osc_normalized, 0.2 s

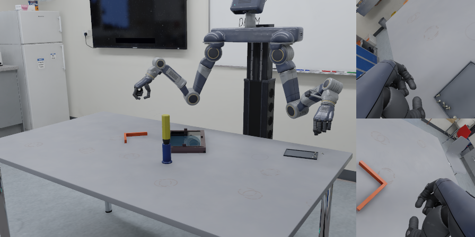R 423 -489 188, 0 0 -100, 82 -57 -1, 8, tips 17 30 107, 18 63 108, 7 43 74, -10 40 66, -21 39 60. L 341 498 111, 0 0 -100, -100 1 0, 6, tips 18 -32 106, 18 -62 108, 6 -43 74, -10 -40 66, -22 -39 59. Base. Camera 1988 941 602, -78 -58 -24, -59 80 -2

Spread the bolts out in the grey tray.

[0.000, 0.000, 0.000, 0.000, 0.000, 0.000, 0.83, 0.000, 0.000, 0.000, 0.000, 0.000, 0.000, 0.000, 0.000, 0.000, 0.000, 0.000, 0.000, 0.000, 0.000, 0.000, -0.001, 0.001, -0.003, 0.000, 0.002, 0.028, 0.88, 0.000, 0.000, 0.000, 0.000, 0.000, 0.000, 0.000, 0.000, 0.000, 0.000, 0.000, 0.000, 0.000, 0.000, 0.000, 0.000, 0.000, 0.000]
